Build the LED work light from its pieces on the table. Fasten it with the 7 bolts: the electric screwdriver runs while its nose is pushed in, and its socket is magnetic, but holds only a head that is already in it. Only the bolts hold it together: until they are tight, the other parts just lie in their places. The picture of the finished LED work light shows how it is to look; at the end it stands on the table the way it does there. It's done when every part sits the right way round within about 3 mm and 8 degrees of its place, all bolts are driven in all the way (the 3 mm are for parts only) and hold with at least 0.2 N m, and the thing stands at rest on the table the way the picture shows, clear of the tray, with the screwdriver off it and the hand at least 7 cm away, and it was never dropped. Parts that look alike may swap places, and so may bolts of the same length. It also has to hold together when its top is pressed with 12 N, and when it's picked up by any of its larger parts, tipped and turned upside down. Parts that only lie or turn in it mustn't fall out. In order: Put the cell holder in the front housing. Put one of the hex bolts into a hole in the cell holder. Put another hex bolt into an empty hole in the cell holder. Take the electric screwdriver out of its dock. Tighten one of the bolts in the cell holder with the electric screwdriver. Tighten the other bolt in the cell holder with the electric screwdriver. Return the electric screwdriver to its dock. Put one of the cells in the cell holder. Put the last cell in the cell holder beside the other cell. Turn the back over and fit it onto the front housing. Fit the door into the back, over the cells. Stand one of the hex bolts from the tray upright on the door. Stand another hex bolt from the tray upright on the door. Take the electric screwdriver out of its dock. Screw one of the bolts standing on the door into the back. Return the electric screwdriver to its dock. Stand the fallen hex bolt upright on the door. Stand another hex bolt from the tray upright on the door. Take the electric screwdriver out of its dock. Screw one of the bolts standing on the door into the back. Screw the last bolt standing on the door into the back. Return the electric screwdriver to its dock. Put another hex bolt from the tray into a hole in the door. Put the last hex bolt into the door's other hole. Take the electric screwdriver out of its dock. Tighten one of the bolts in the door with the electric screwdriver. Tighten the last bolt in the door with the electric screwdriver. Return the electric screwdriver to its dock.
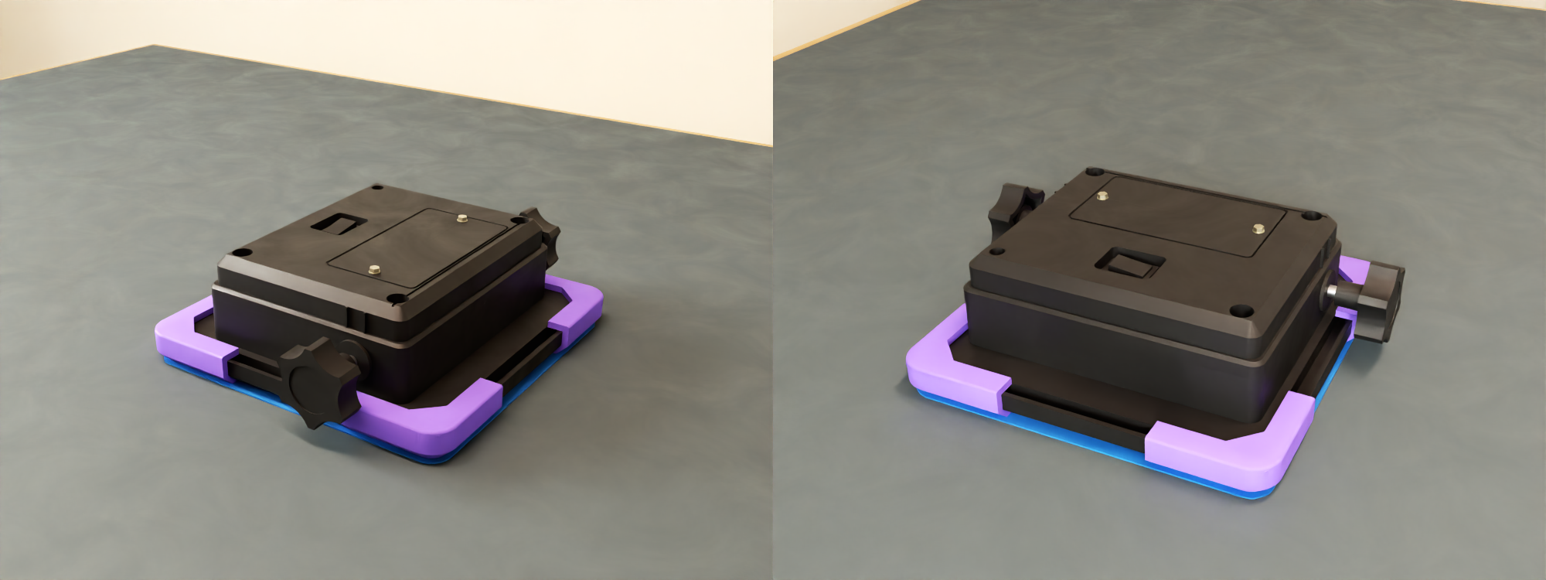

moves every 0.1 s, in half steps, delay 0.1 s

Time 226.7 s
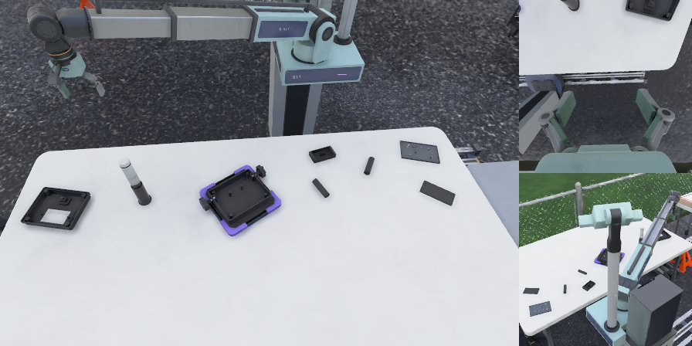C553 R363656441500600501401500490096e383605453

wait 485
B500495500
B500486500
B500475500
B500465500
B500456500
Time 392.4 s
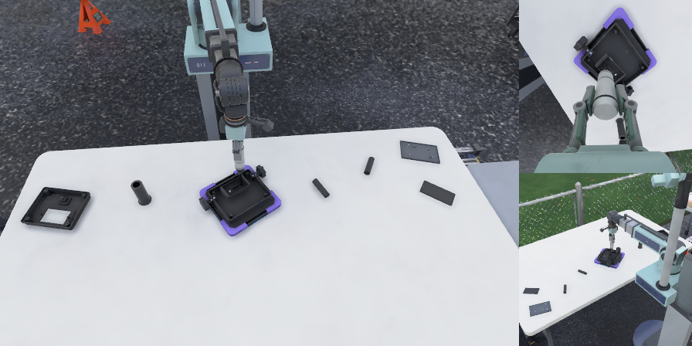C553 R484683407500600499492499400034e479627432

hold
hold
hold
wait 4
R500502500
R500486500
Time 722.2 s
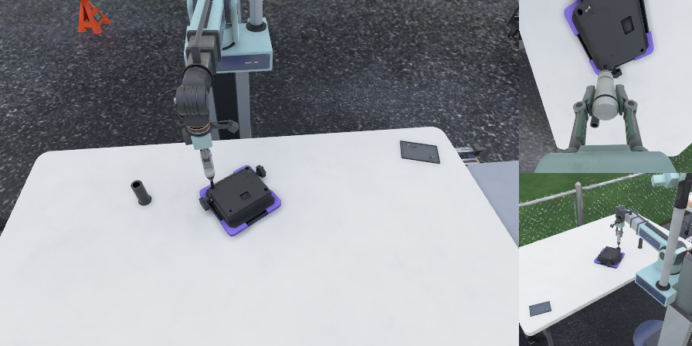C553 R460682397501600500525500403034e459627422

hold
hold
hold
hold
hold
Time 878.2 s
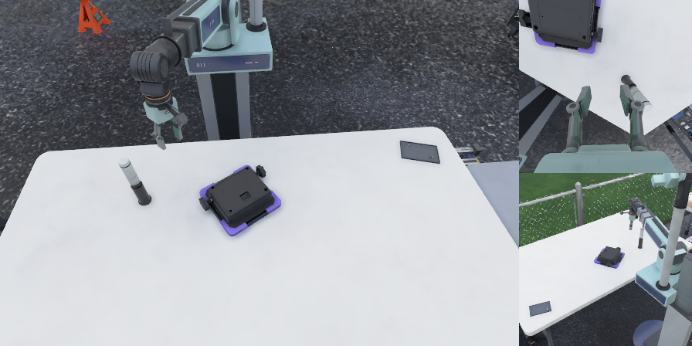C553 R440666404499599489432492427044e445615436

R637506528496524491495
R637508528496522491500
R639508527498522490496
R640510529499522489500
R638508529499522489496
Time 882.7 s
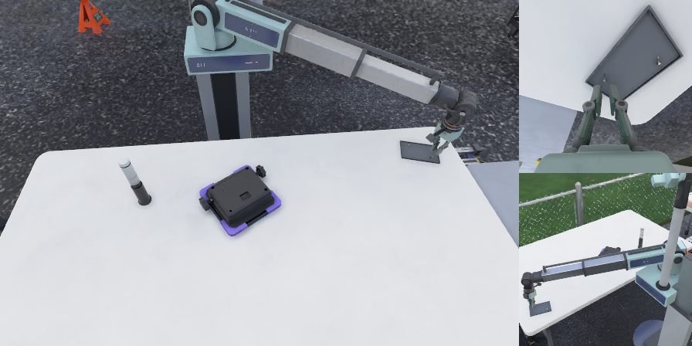C553 R676730451506600504449499586012e650670459

R500506500500500500500
hold
R500500500
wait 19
R500502500
R500508500500504500500
R500520500500508500500
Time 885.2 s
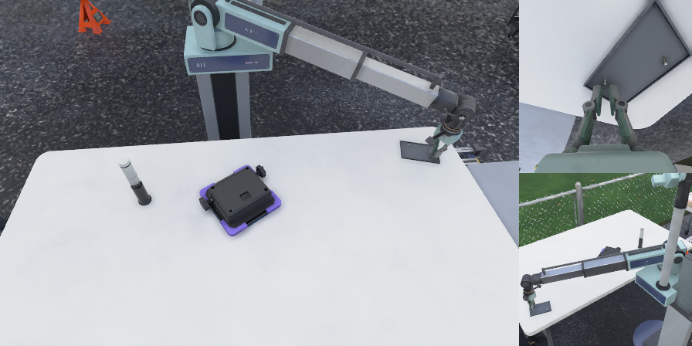C553 R676731451506600504449499586012e650671459

R502524499500510500500
R502518499
hold
hold
hold
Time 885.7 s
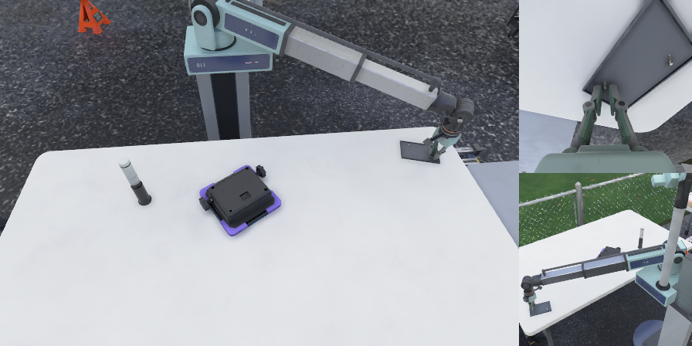C553 R676734451506600504453499588012e650673459

hold
hold
hold
R500502500500500500495
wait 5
R500502500500500500497
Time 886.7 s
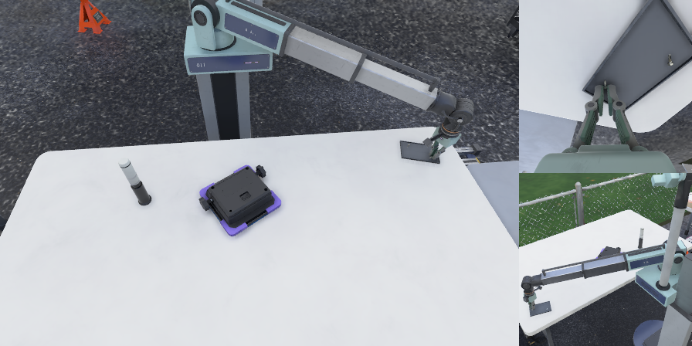C553 R676734451506600504453500588006e650673459

hold
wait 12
R500496500
R500476500
R492450497498496501500
R467428491492482502500
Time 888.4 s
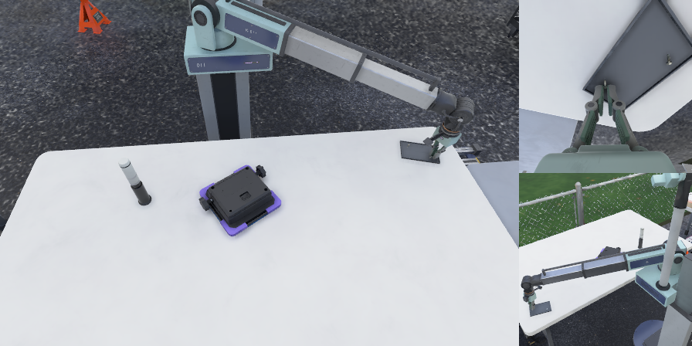C553 R676731451506600504453500588006e650670459

R434420483484466503500
R400430477477448509500
R381440473474438515500
R368456470475434521500
R364464470474432525500
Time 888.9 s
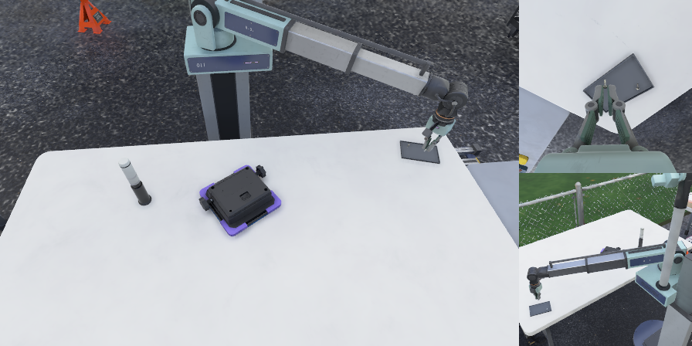C553 R654717446499599489422506563006e634658463

R361470469477432531500
R361474469478432533500
R363478468482432537500
R360480467484434541500
R359482465486436544500
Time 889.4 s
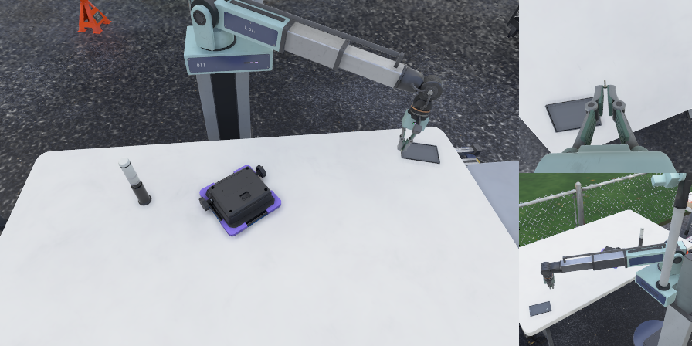C553 R625712439485595472402490519006e613655467

R358482466488436545500
R358484468492438548500
R358486468494440552500
R360488467497444555500
R360490467501446557500
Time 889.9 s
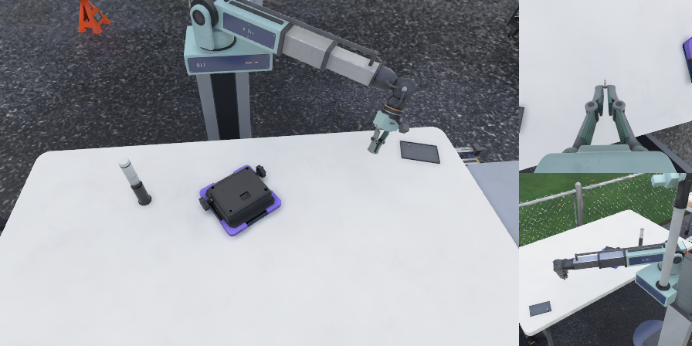C553 R595708432468585457413456478006e593656469

R360490467504448560500
R360492467508450563500
R358492468509452565500
R359494470512456567500
R357494470517460567500
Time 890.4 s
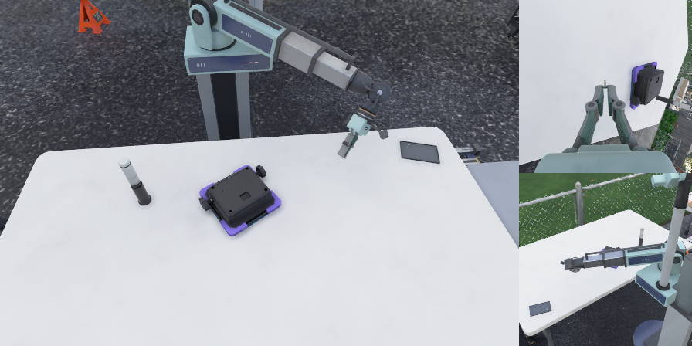C553 R569707427452571449448430452006e575662469

R357496470520462570500
R359498470525466570500
R359498470527470571500
R360500471530474572500
R360500471533476573500
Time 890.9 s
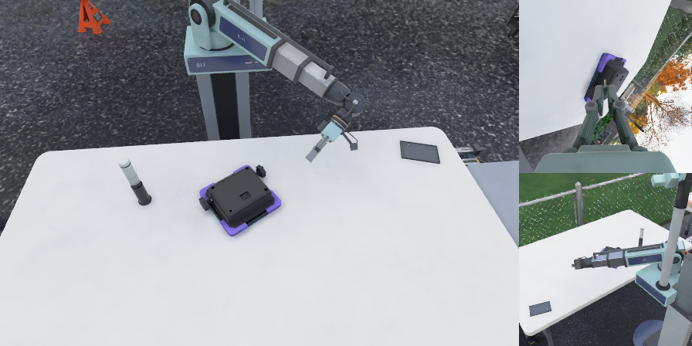C553 R537706420432550446504429430006e558670466

R360504471538480575500
R359506470542486575500
R359510470546490573500
R362512471547494571500
R370516473547498566500
